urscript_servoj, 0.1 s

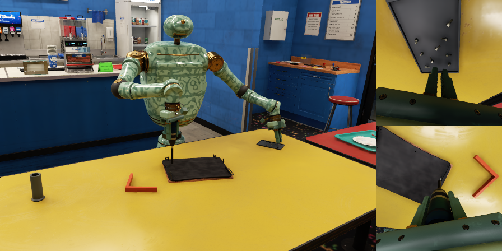R joints 74 30 -66 79 110 -120 55, 556 -189 198, 1 1 -100, 50 -87 -1, 36. L joints -9 49 12 94 69 -77 33, 392 544 36, 35 7 -93, -27 96 -2, 9. Torso joints 350. Base. Camera 1794 -624 661, -88 36 -30, 37 93 3
servoj([1.2967, 0.5154, -1.1476, 1.3840, 1.9145, -2.1010, 0.9661]) # right
rq_move(171) # right
servoj([-0.1511, 0.8514, 0.2077, 1.6340, 1.2055, -1.3516, 0.5792]) # left
rq_move(235) # left
set_torso([0.350])
set_base([0.000, 0.000, 0.0000])

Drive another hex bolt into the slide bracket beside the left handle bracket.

servoj([1.2984, 0.5157, -1.1480, 1.3850, 1.9168, -2.1029, 0.9682]) # right
rq_move(254) # right
servoj([-0.1660, 0.8576, 0.2253, 1.6006, 1.1980, -1.3068, 0.5077]) # left
rq_move(233) # left
